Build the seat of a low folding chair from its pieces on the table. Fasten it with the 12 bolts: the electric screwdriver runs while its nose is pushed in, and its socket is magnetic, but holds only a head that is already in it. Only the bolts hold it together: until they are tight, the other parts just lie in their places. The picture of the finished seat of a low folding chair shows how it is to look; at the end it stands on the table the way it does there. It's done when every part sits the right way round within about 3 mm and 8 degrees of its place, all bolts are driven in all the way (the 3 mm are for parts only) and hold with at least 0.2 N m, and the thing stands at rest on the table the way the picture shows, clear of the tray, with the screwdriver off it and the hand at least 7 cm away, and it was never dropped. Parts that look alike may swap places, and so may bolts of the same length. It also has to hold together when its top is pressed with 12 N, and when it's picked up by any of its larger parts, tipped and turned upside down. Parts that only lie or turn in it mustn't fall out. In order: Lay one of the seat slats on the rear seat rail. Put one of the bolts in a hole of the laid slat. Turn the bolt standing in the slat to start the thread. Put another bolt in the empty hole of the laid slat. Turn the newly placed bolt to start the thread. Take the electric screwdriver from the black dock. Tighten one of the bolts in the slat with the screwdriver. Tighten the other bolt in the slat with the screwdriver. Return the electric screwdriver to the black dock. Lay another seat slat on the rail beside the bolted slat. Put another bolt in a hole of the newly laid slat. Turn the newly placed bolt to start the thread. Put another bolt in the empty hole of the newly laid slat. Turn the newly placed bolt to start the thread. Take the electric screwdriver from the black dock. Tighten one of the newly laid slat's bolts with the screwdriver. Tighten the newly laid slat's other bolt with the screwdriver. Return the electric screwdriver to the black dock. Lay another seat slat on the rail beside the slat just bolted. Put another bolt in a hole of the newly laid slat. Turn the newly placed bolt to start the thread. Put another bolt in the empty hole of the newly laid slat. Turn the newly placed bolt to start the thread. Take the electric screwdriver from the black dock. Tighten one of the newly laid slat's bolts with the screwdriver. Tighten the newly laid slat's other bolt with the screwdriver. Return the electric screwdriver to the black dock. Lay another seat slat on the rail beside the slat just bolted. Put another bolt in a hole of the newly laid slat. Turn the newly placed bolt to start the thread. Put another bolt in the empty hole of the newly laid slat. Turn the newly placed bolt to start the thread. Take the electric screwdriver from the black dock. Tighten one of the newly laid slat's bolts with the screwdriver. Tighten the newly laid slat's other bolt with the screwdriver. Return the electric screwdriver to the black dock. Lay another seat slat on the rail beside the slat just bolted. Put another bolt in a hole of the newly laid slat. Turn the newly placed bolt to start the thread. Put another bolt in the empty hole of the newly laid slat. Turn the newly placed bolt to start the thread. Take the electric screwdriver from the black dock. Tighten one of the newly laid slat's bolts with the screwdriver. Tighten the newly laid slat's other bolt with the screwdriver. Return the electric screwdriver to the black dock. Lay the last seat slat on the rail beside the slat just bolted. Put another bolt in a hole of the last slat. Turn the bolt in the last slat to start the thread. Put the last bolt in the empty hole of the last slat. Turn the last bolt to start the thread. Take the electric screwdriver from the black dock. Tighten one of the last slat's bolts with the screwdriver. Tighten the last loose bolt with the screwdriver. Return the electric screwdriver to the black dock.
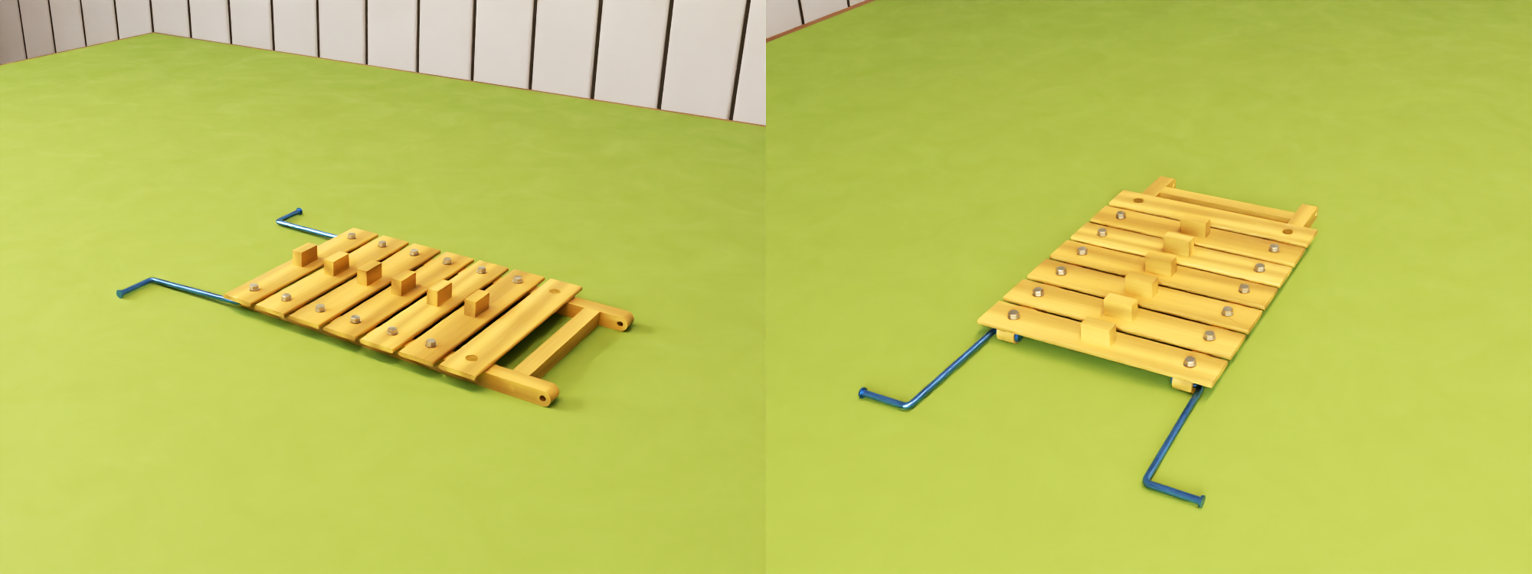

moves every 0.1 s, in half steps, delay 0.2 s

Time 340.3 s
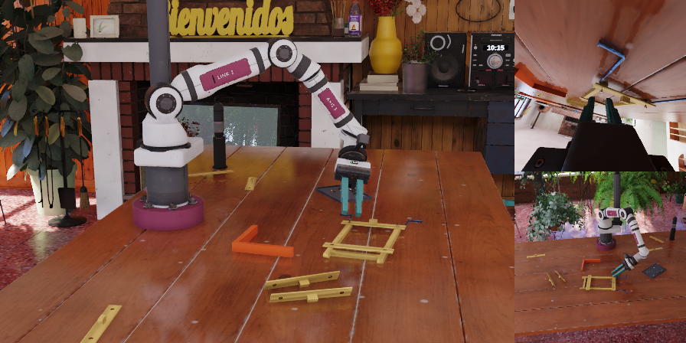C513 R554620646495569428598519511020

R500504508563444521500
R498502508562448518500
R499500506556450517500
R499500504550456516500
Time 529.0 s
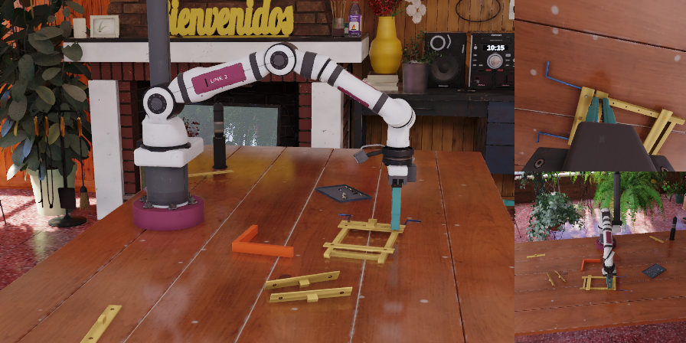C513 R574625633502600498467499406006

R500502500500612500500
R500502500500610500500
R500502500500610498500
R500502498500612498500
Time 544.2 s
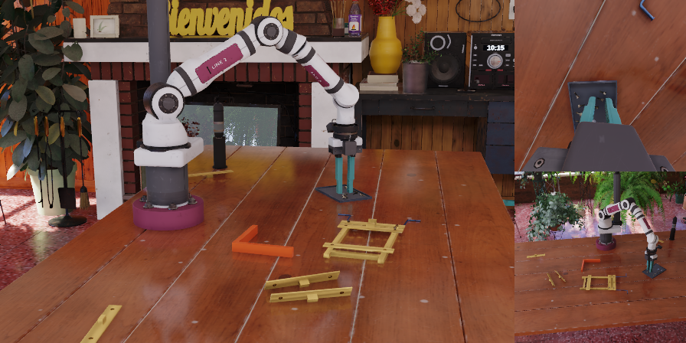C513 R556626714500600498403500474018

R500508500
R500508500
R500506500
hold
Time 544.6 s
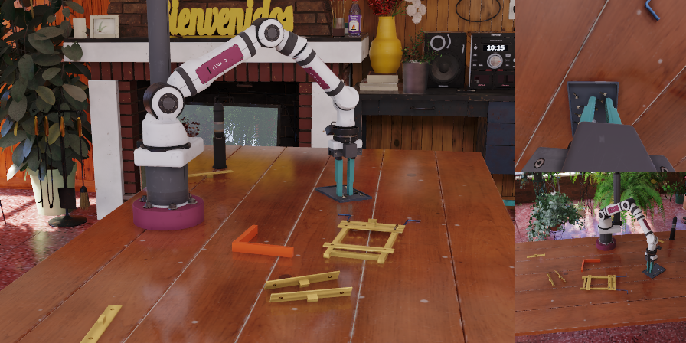C513 R556627714500600498404500472018

R500502500500500500494
hold
R500500500500500500495
R498500500500500500496
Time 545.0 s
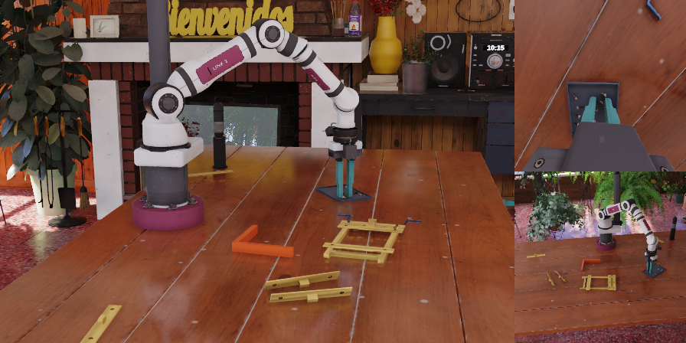C513 R556628714500600498404500472012

hold
R500500500500500500497
hold
hold
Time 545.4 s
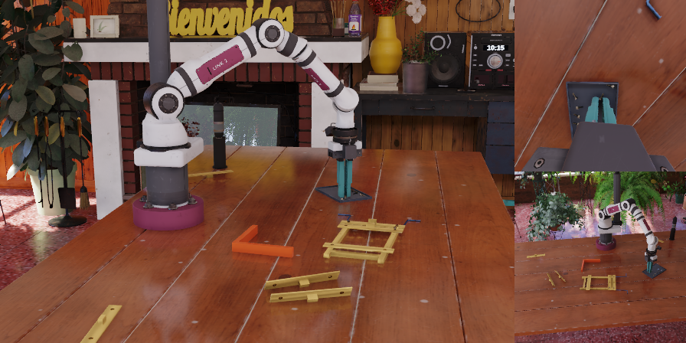C513 R556628714500600498404500472006

R500500500500500500504
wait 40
R500496500
R500494502
R500492500
R499490504
R495486515
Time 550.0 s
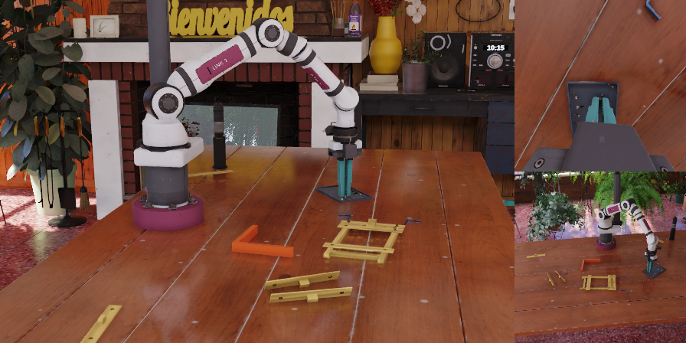C513 R556627714500600498404500472006

R488484530
R484496538
R487512536
R491516523
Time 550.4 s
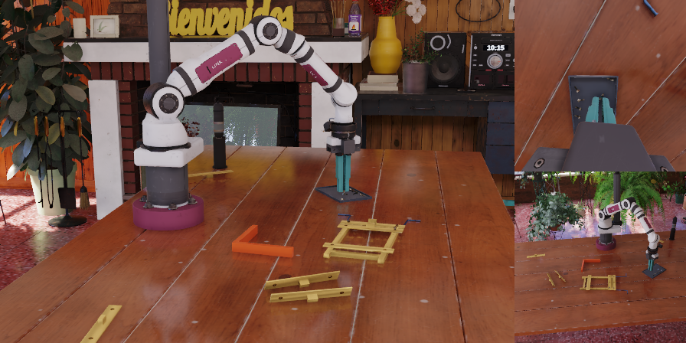C513 R554624718500600498404500472006

R496512507
R498510500
R498508500500500500514
R498504500500500500506
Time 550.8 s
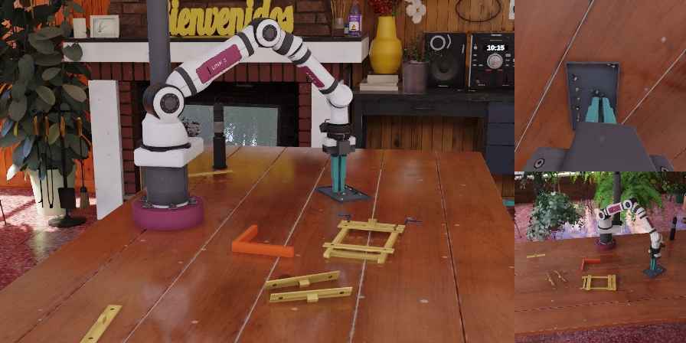C513 R553627722500600498404499472006

hold
hold
hold
hold
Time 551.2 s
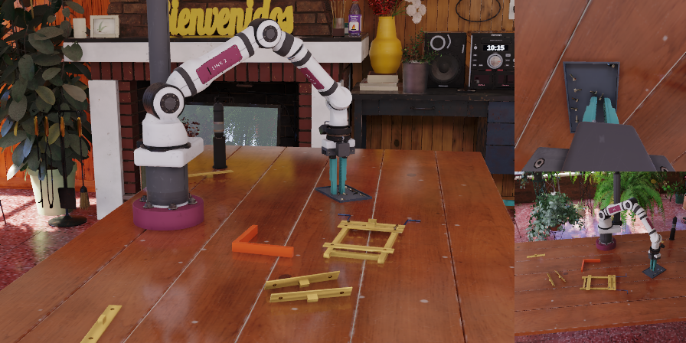C513 R552628722500600498404499472012

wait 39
R500498500
R500496500
R500494500
R500490502
R500484502498506500500
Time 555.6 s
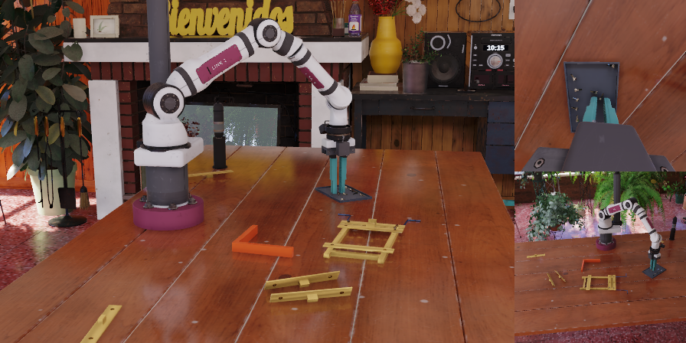C513 R552627722500600498404500472012

R500476500494514499500
R500474498490524498503
R502482498486534499500
R502494500484534499500
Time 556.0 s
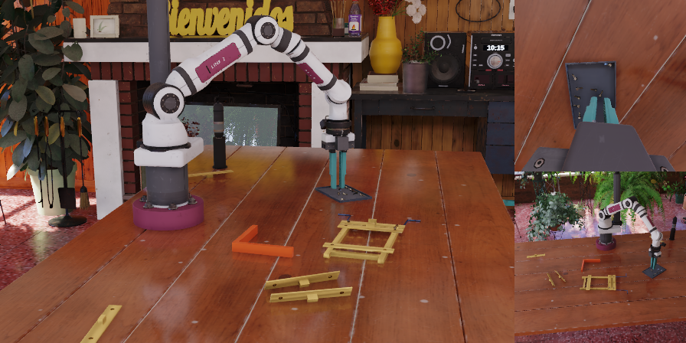C513 R553623722501600494402499482012

R502508500486530499496
R502514498490520498500
R500514500496508499500
R500510502500502500500
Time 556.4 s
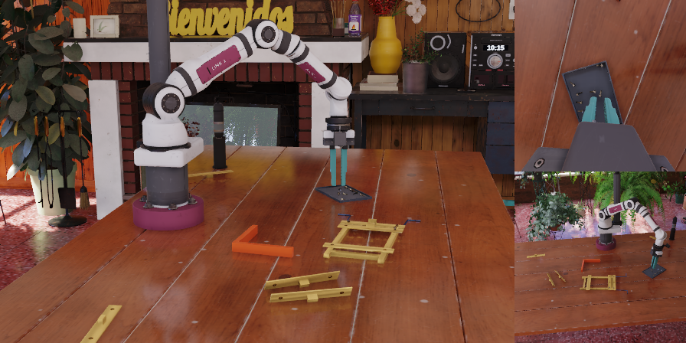C513 R553623722499599485400499502011

R500508500
R500506500
hold
hold
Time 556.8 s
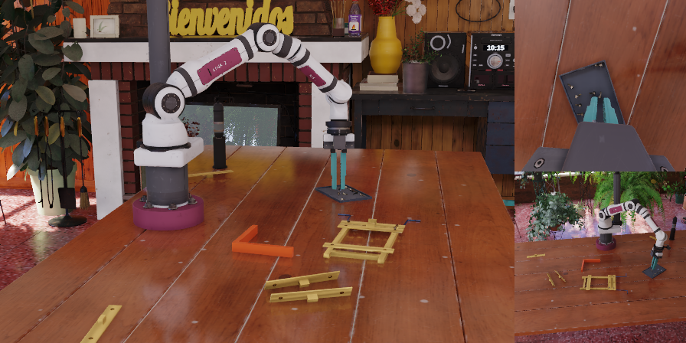C513 R553625722498599484400499504011

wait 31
R502502500500502500500
R502506500500504500500
R502508500500504500500
R500508500
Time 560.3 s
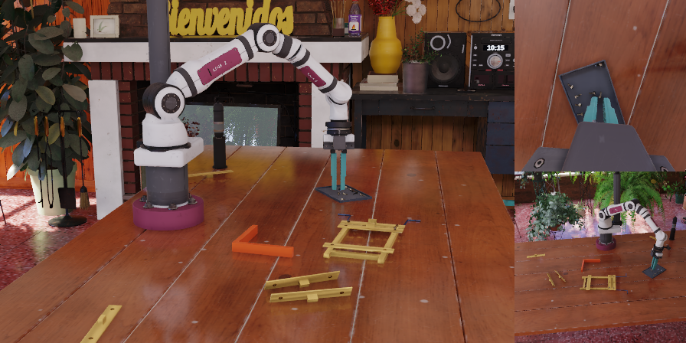C513 R553626723498599484400499505011

R500508500
R500508500
R500506500
hold
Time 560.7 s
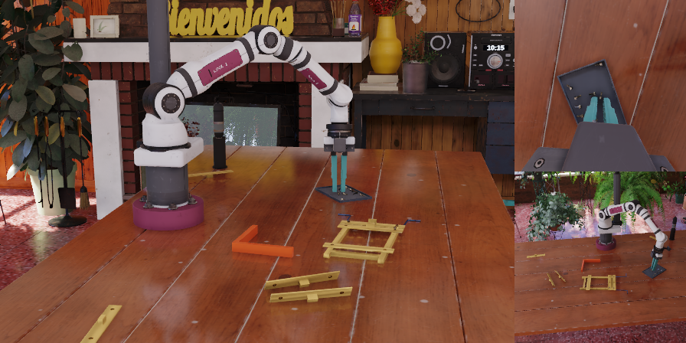C513 R554627723498599484400499506011

hold
R500500500500500500497
hold
hold
hold
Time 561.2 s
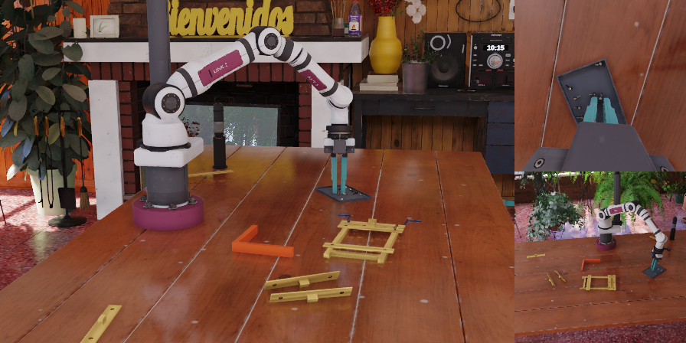C513 R554628723498599484400499506011

R500500500500500500497
hold
hold
R500500500500500500504
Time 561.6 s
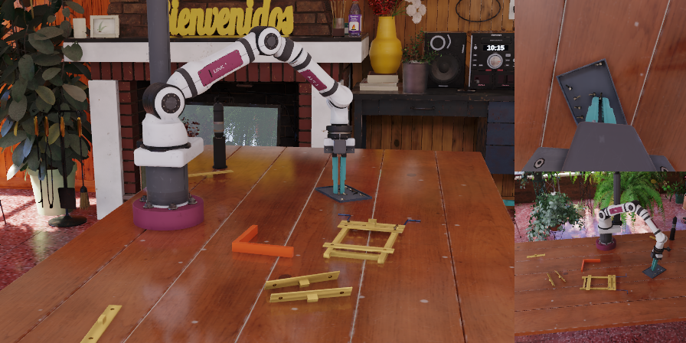C513 R554628723498599484400499506006

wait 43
R500498500
R500494500
R498490500
R498488500
R498484489496492501500
R497482475491482504500
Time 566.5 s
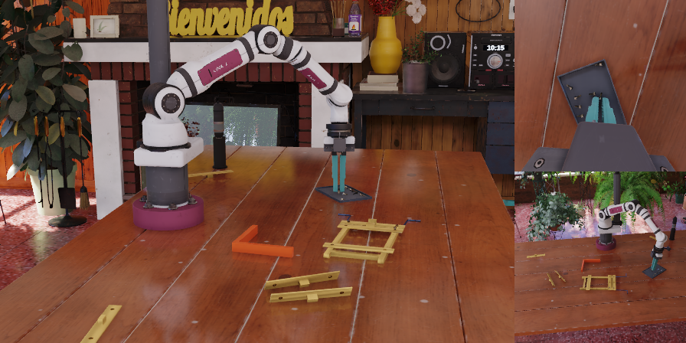C513 R553626723498599484400499506006

R494480456484468509500
R491478441477454516500
R493482433469440520500
R494486429464430526500
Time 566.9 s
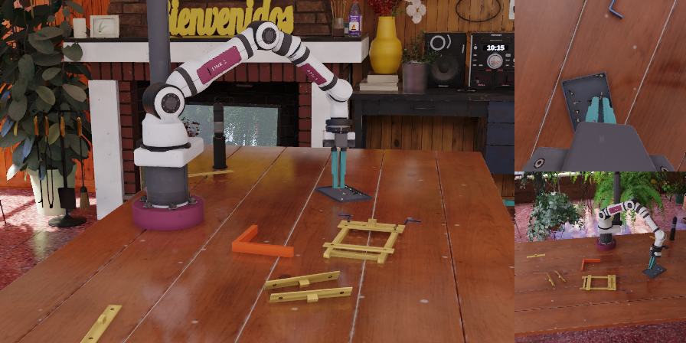C513 R552622714497597474402493484006

R494488429463426531500
R494486429464426536500
R495486432464426540500
R494488436463428542500
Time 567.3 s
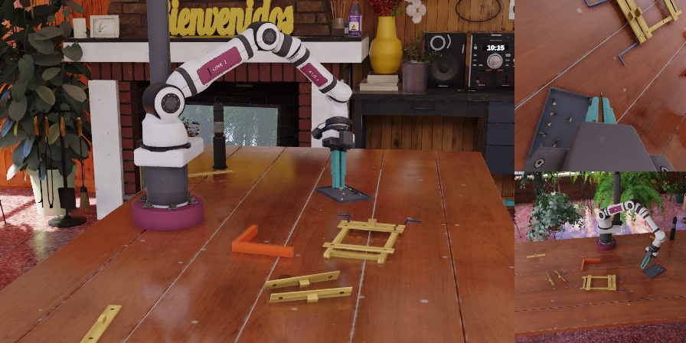C513 R550619700497588453422469446006

R496490440465430544500
R499488445466432548500
R499488445466434550500
R498490447467436553500
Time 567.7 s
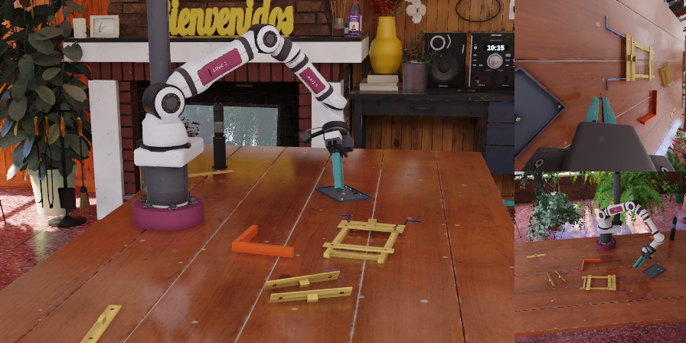C513 R549616685503572431479433429006

R498490447467436555500
R500492447467438555500
R500496447464440556500
R498498447464442560500
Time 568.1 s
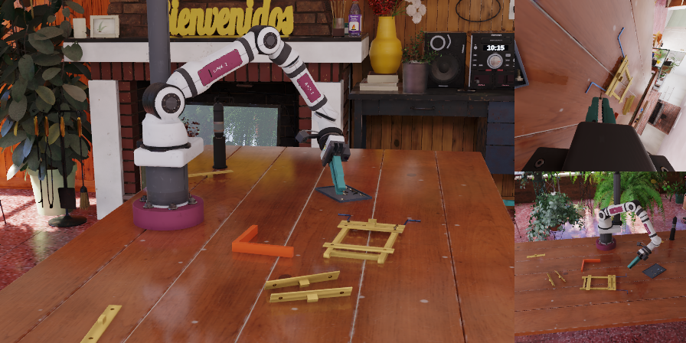C513 R550613673513558419538422450006

R498498447466444560500
R499496445466444560500
R499498443464444560500
R499500441463446562500
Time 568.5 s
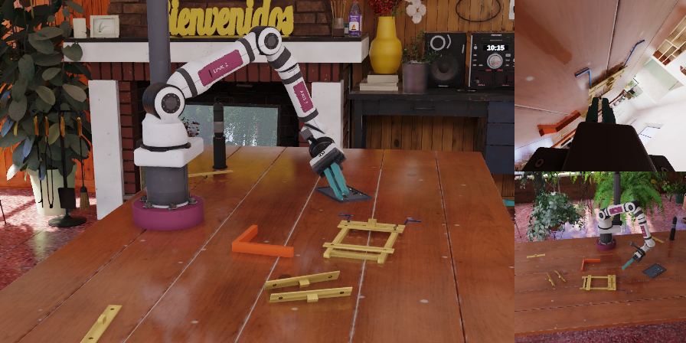C513 R550612662526545415581442494006

R500504439464450560500
R500508437464452556500
R499514443471460545500
R499518455479470535500
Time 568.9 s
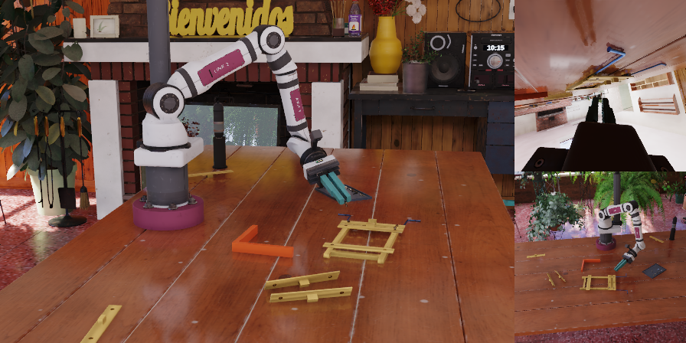C513 R551613651538538416592480533006

R500520471486480522500
R499522484494490511500
R500518492497496505500
R500514498
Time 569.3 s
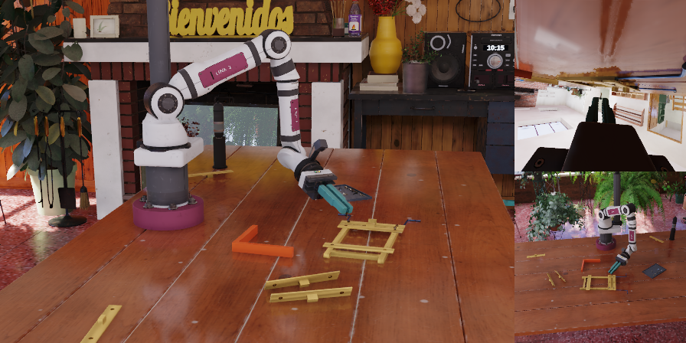C513 R551617642547536419585506552006

R500508500500500500500
R500504500
R500502500
hold
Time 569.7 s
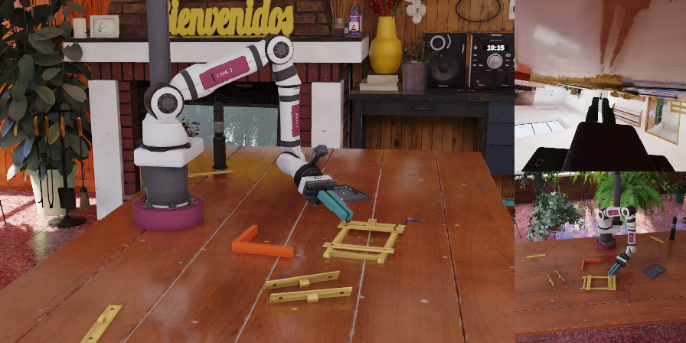C513 R551619642547536419585507552006

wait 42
R500502502
R500502502498500502500
R500502502
R500504502
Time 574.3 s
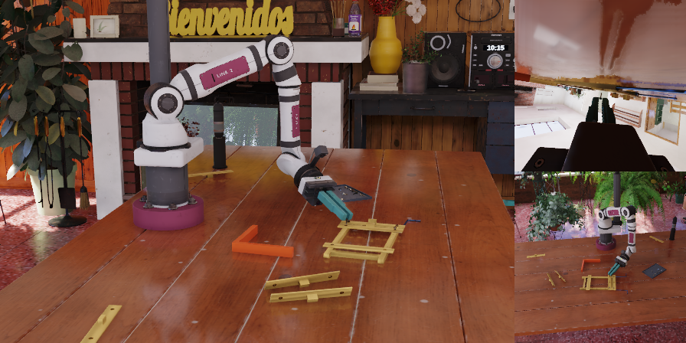C513 R551620642547536419585508552006

R500508502
R500508500
R500508500
R500506500
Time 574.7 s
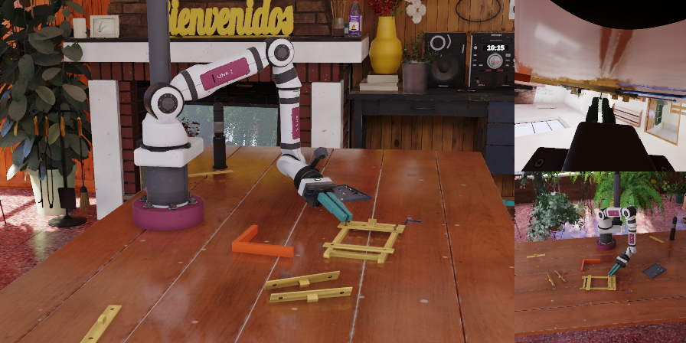C513 R551621642547535419585508552006

R500504500
R500504500
hold
hold
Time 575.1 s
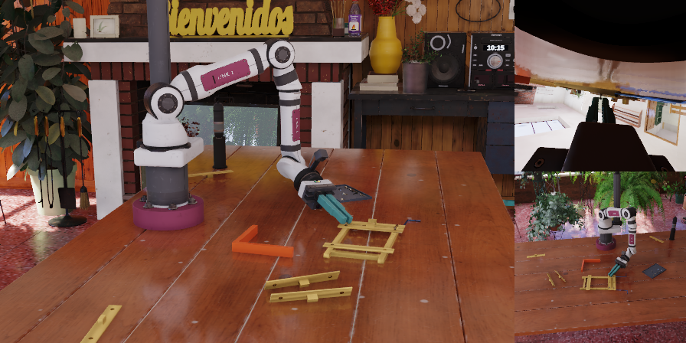C513 R551622642546535419585508552006

R500504500
hold
R500502500
hold
hold
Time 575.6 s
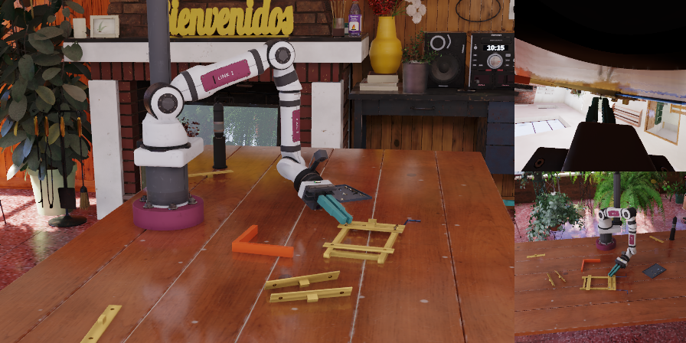C513 R551622642547535419585508552006

hold
R500504500
hold
R500502500
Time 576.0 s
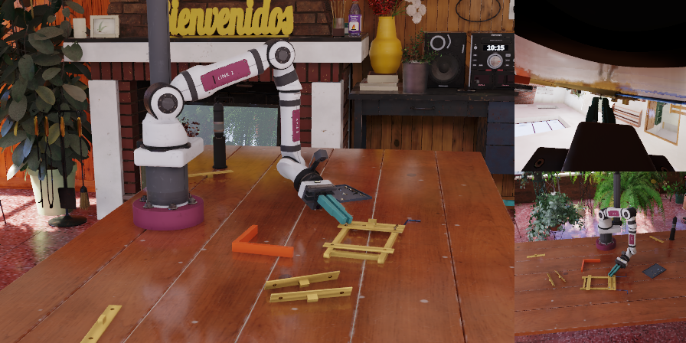C513 R551622642547535419585508552006

hold
hold
R500504500
hold
R500502500
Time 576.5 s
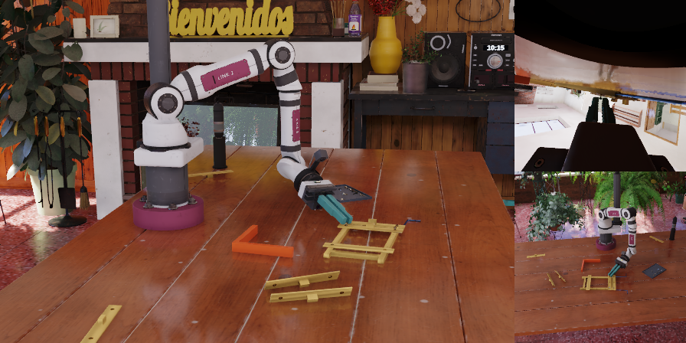C513 R551622642547535419585508552006

hold
hold
hold
hold
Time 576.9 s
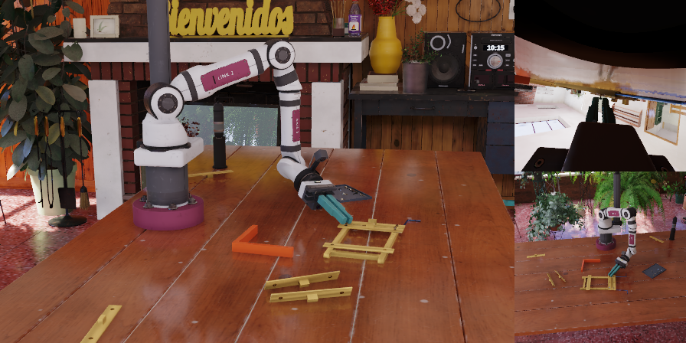C513 R551622642547535419585508552006

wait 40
R500502500502500500514
R500502500502500500507
hold
R500502500500500500500
hold
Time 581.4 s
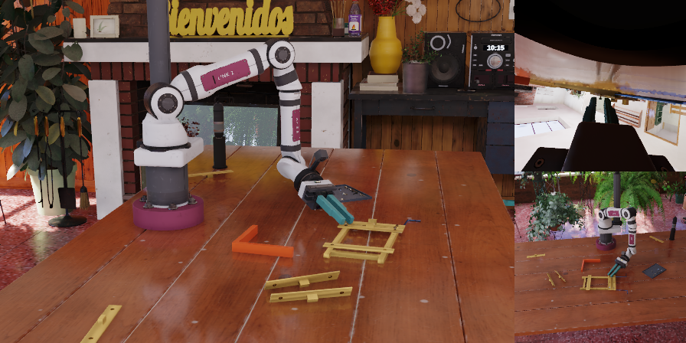C513 R551622642547536419585508552013

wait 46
R500498500
R500496500
R500490500
R500486500
